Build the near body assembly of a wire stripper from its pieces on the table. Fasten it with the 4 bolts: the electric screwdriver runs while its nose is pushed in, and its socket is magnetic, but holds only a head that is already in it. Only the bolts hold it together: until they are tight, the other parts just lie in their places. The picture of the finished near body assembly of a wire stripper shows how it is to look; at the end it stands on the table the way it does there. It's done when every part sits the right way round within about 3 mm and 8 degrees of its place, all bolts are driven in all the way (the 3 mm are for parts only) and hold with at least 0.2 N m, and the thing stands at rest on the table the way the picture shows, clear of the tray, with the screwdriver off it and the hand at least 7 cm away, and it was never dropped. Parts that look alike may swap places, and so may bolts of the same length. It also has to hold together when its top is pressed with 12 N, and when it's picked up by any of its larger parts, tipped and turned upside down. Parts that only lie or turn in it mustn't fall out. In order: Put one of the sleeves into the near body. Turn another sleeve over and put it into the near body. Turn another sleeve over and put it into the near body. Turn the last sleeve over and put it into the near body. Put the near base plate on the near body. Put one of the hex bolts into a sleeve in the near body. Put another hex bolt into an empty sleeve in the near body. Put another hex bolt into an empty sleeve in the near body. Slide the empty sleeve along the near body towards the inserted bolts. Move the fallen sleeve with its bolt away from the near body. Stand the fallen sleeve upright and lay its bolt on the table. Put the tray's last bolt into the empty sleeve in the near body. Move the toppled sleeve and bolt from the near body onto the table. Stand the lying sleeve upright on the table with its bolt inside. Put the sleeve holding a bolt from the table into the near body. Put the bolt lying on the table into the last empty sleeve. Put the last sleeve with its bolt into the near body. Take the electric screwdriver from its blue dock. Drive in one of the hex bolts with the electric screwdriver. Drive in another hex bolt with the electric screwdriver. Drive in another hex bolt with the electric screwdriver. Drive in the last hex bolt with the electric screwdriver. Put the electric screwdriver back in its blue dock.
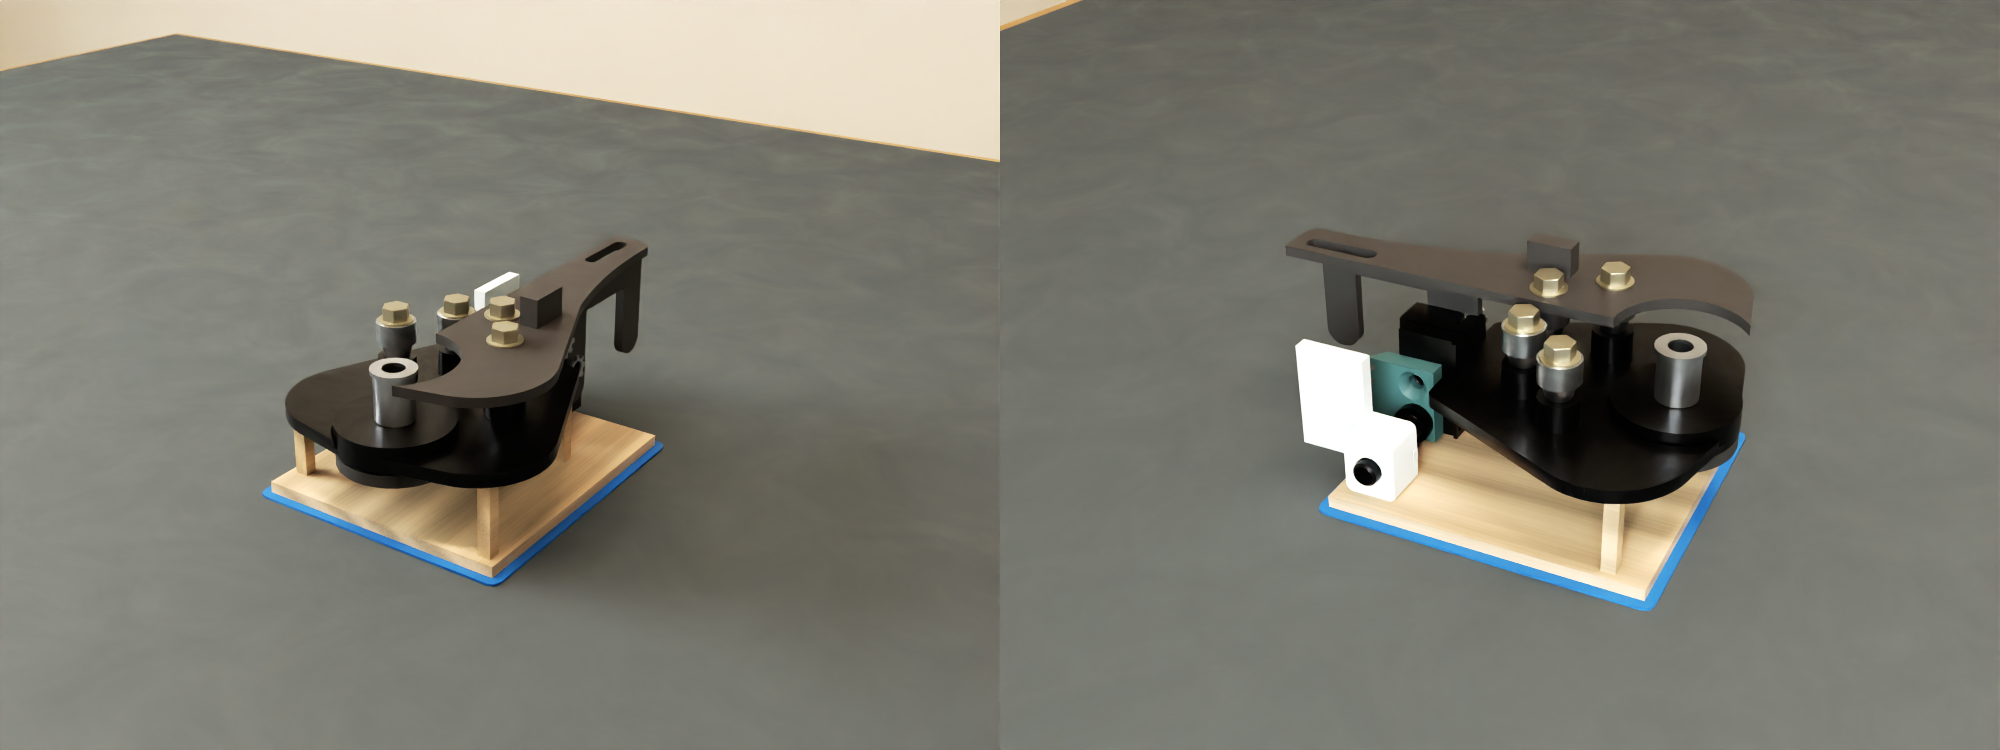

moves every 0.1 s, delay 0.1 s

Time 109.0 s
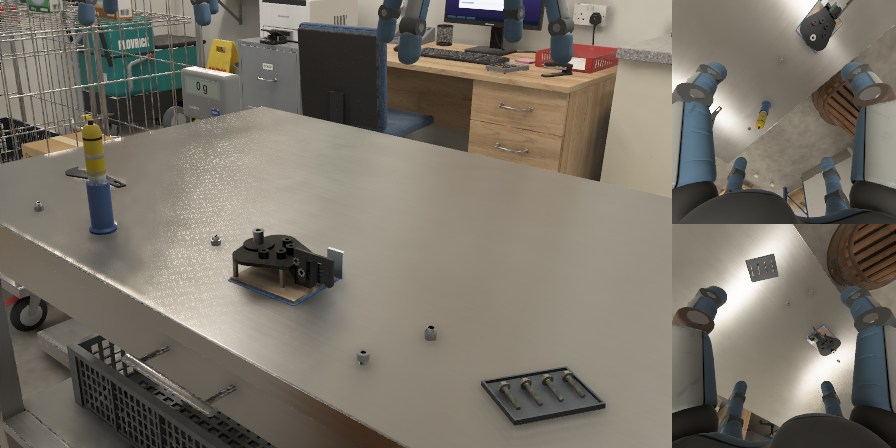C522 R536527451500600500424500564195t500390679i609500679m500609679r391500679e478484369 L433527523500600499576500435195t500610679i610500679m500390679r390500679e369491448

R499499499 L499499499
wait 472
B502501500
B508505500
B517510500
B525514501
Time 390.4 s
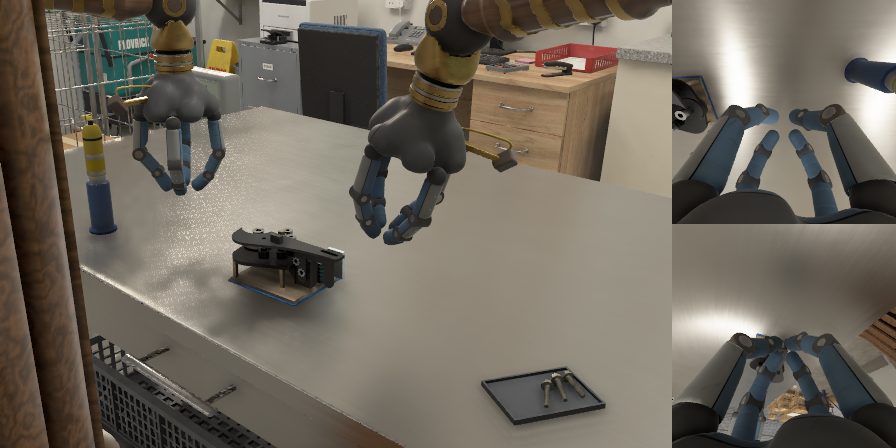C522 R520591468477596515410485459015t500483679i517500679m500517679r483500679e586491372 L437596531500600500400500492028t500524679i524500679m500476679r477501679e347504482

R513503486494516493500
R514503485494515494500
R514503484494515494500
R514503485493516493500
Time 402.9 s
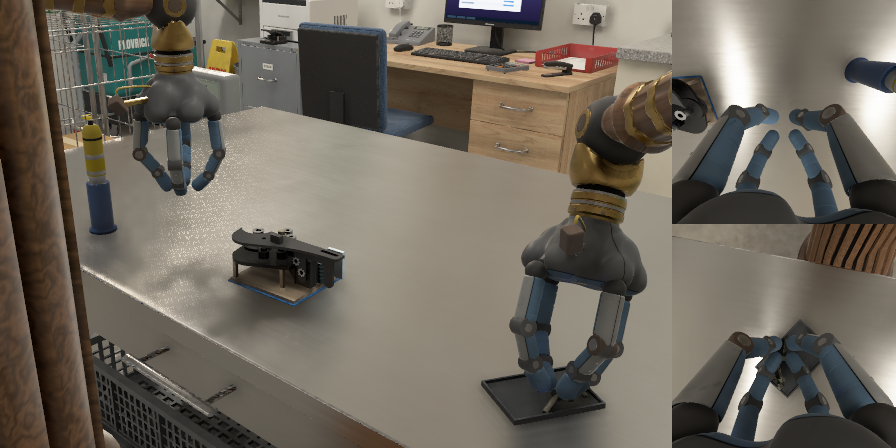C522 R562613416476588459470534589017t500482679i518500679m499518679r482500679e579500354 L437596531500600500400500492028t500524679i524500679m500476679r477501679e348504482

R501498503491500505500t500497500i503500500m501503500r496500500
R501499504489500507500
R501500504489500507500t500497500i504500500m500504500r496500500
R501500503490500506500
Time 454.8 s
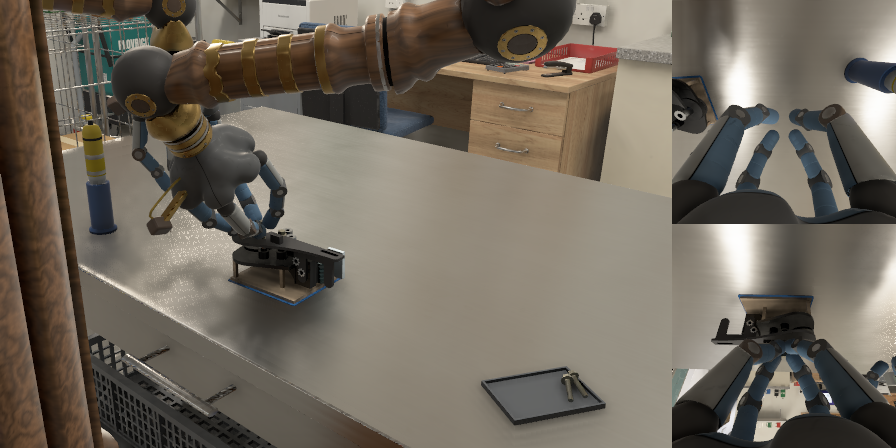C522 R472598488536581547476459588006t500491679i511502680m501517678r482499678e545517431 L437597531500600500400500492028t500524679i524500679m500476679r477501679e348504482

hold
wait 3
R500500499
hold
R500500499
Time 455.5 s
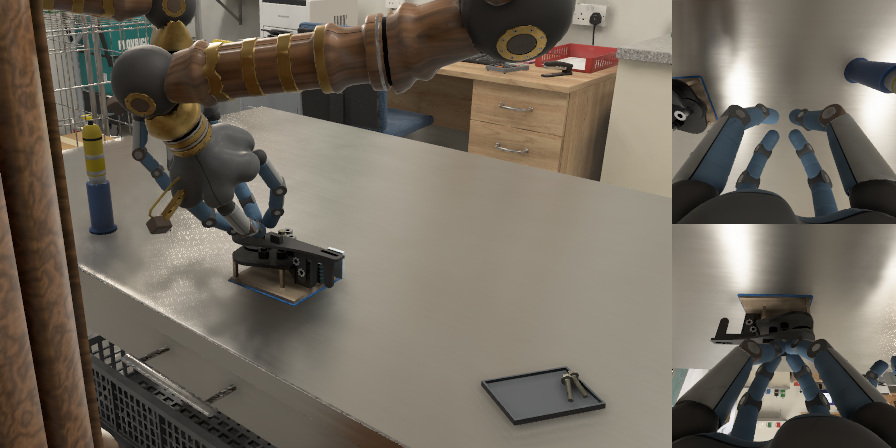C522 R472598488536581547476459588006t500491679i511502680m501517678r482499678e545517431 L437597531500600500400500492028t500524679i524500679m500476679r477501679e348504482

R500500499
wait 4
Rt500500499i497498498m499498499r501501499
R499500499t500495500i503498499m499501500r499501500
R499500498t500489500i508498499m499504501r497501501
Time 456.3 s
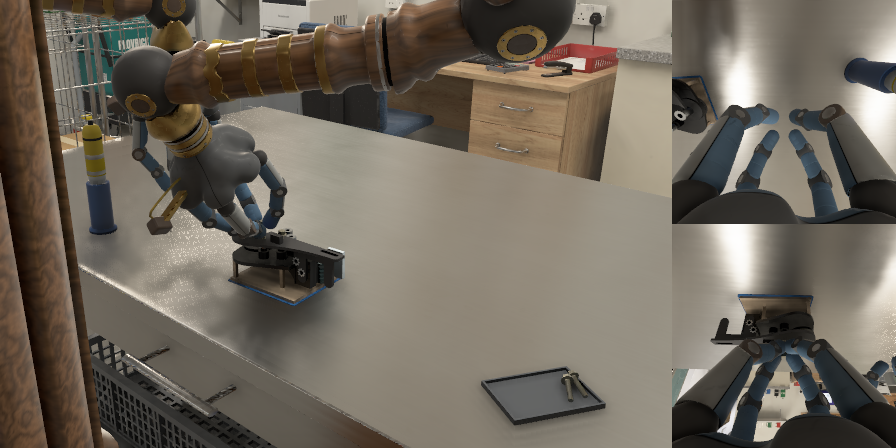C522 R472598488536581547476459588007t500490679i512502679m501517678r482499678e545517431 L437597531500600500400500492028t500524679i524500679m500476679r477501679e348504482

Rt500489500i510499500m499505501r497501501
Ri508500500m499505501r497501501
Rm499502500
R500496499m500501500
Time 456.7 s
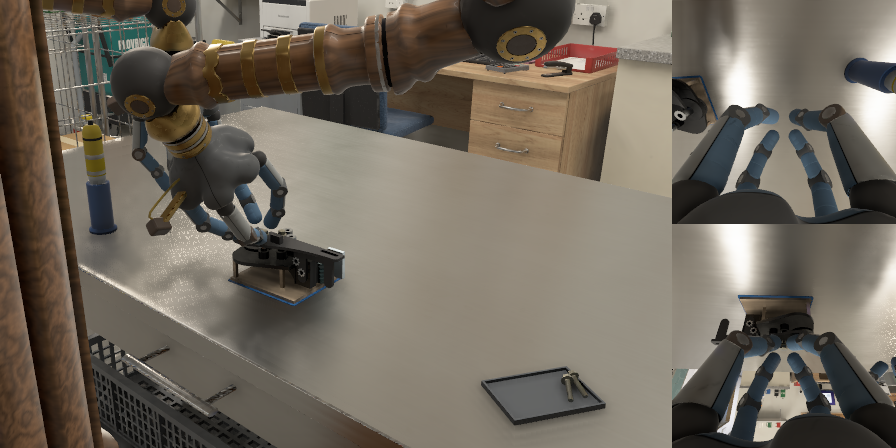C522 R472598488536581547476459588023t500479679i521500679m500522679r479500679e545517431 L437597531500600500400500492028t500524679i524500679m500476679r477501679e348504482

R500491498t500499500
R499485497t500497500i503500500m500503500r497500500
R497480495t500499500i501500500m500501500r499500500
R496477495t500495500i505500500m500505500r495500500
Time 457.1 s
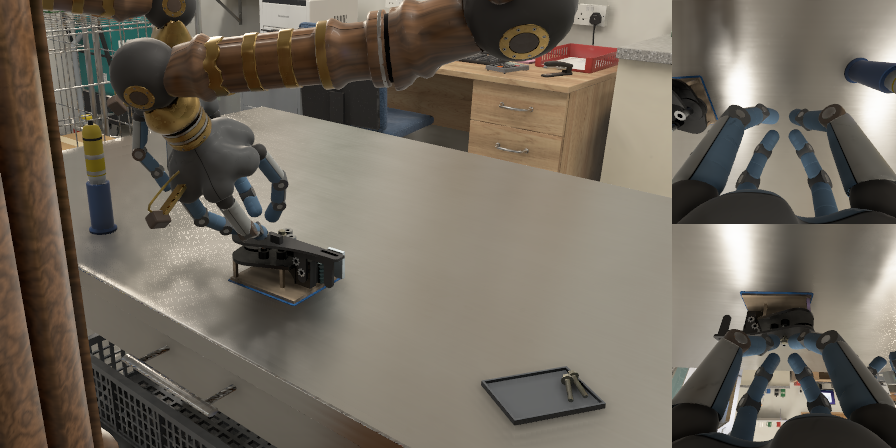C522 R472594487536581547476459588026t500477679i523500679m500523679r477500679e546516431 L437597531500600500400500492028t500524679i524500679m500476679r477501679e348504482

R495476496
R496482497
hold
hold
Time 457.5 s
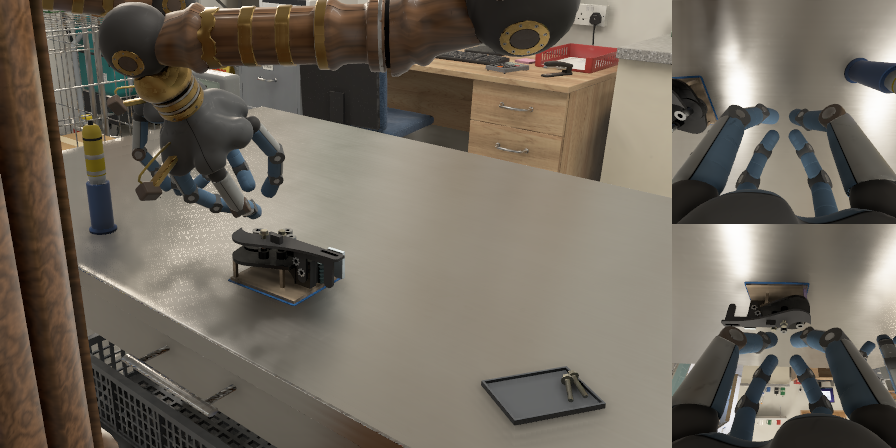C522 R470585486536581547476459588034t500473679i527500679m500527679r473500679e546515432 L437597531500600500400500492028t500524679i524500679m500476679r477501679e348504482

hold
hold
R500499499
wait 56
R503499497499499500500t500504500i497500500m500496500r505500500e505495501
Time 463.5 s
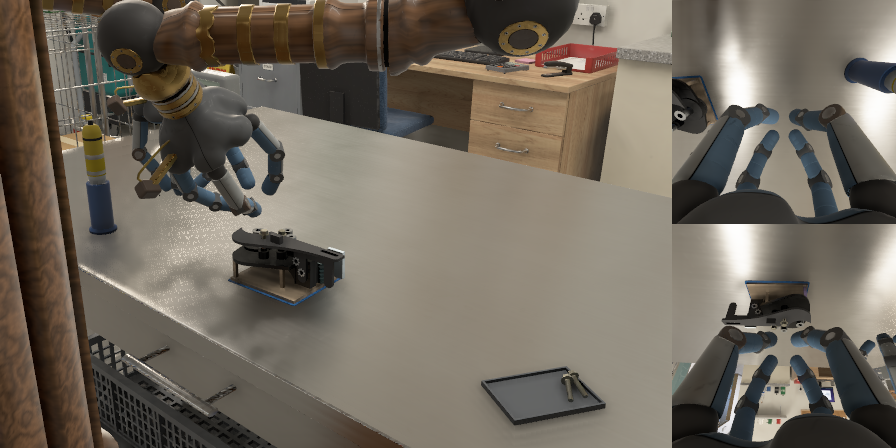C522 R470585486536581547476459588035t500473679i527500679m500527679r473500679e546515432 L437597531500600500400500492028t500524679i524500679m500476679r477501679e348504482

R515500492496498502500t500505500i496500500m500495500r506500500
R528501485493497504500t500505500i496500500m500495500
R538502479490496505500t500505500i495500500m500494500r506500499e544475475
R544502476488495506500t500505500i495500500m500495500
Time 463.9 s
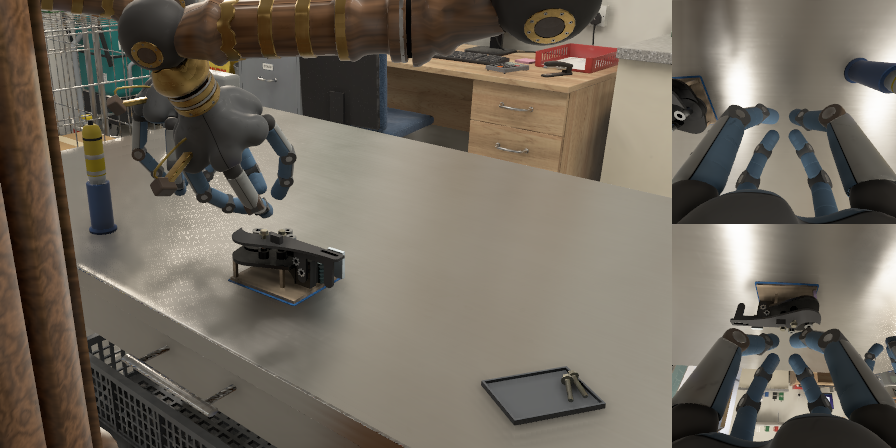C522 R479586481532585542474465590025t500478679i523500679m500523679r478500679e559508426 L437597531500600500400500492028t500524679i524500679m500476679r477501679e347504482

R547501476486494507500i495500500
R548501476486494507500t500503498i495500497m500494497r506500497
R548500476486495507500t500508495i487500493m500486492r514500493e541458466
R547501475486495507500t500500501i499500500m500499500r500500501
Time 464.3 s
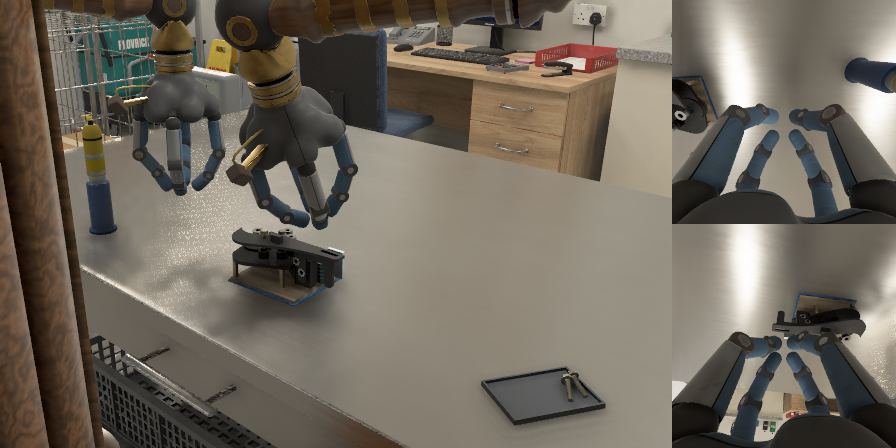C522 R499587471520594526469481593014t500483678i517500677m500516678r484500677e579492410 L437597531500600500400500492028t500524679i524500679m500476679r477501679e348504482

R546501476487494506500t500498502m500504503
R546501476487494506500
R546500476486495507500m500503501e520457479
R545500477486495507500i501500501m500501500
